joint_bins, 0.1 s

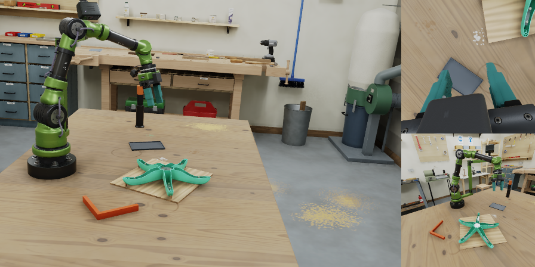R joints -54 13 -10 96 -37 77 54, 340 256 227, 27 -13 -95, -43 -90 0, 56. Camera 527 -1404 626, 1 95 -30, 100 2 7

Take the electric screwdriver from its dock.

133 130 142 123 125 126 120 152
